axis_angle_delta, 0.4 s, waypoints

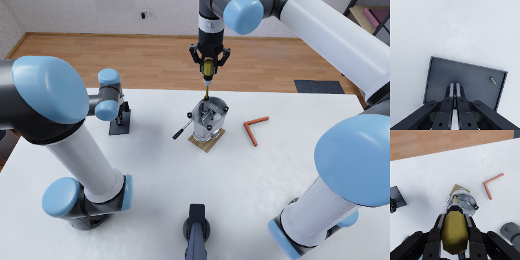R 481 -26 358, -2 0 -100, -16 -99 0, 34. L 463 388 30, -5 15 -99, 94 34 0, 2. Camera -91 2 850, 53 2 -85, 3 -100 0

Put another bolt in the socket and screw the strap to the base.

right position: 0.0 0.0 -0.1; rotation: -0.07 -0.02 -1.00 0.4; gripper: 2.4
left position: 0.0 0.0 0.0; gripper: 0.0
